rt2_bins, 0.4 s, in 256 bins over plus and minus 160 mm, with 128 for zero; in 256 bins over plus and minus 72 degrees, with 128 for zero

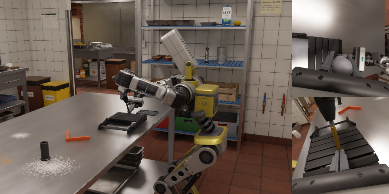R 475 -46 60, 4 88 -48, 100 -5 0, 2. L 487 14 179, 40 -42 -81, -16 -91 39, 34. Base. Camera -442 1716 653, 40 -89 -24, -91 -41 -1

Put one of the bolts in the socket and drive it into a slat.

0 128 128 128 128 128 128 255 129 127 125 128 128 128 198 128 128 128
